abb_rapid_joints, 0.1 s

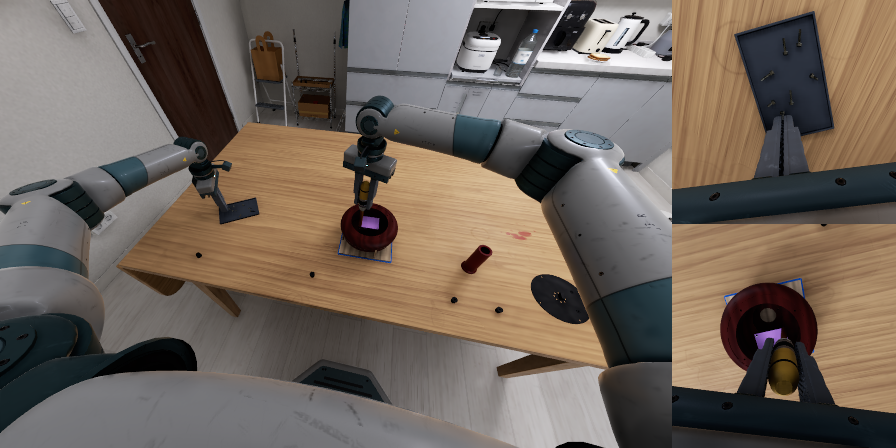R joints 87 11 -90 86 -93 89 -85, 619 32 934, 0 1 -100, 35 94 1, 29. L joints 63 58 -74 68 -100 78 -55, 631 571 776, 0 0 -100, -90 -44 0, 2. Torso joints 707. Base. Camera 129 18 1427, 61 12 -78, 20 -98 0
T_ROB_R: MoveAbsJ [87.0,10.8,-89.9,85.8,-92.9,89.1,-85.0], vmax, fine, tool0;
T_ROB_R: g_MoveTo 29.4;
T_ROB_L: MoveAbsJ [62.7,58.4,-74.1,67.9,-100.3,77.7,-55.2], vmax, fine, tool0;
T_ROB_L: g_MoveTo 1.7;
Set_torso [707.3];
Set_base [0.0,0.0,0.0];

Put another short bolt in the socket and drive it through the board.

T_ROB_R: MoveAbsJ [87.0,10.8,-90.0,85.9,-93.1,89.0,-84.9], vmax, fine, tool0;
T_ROB_R: g_MoveTo 19.4;
T_ROB_L: MoveAbsJ [63.2,58.6,-74.0,68.4,-100.3,78.3,-54.9], vmax, fine, tool0;
T_ROB_L: g_MoveTo 0.0;
Set_base [-0.1,0.1,0.0];
